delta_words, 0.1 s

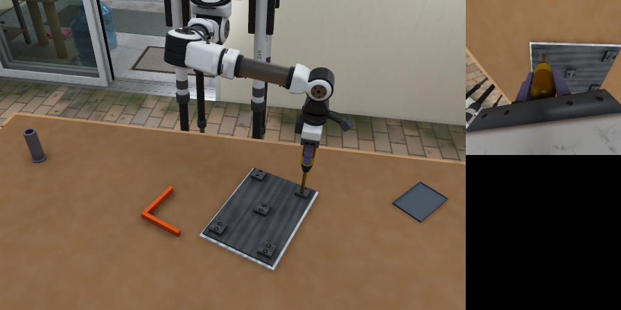R 215 736 878, 0 100 0, -26 0 -97, 35. Base. Camera 1671, 1 64 77, 100 -1 0

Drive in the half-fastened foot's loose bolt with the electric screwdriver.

R down 5 tipaway 0 close 34 B500500500
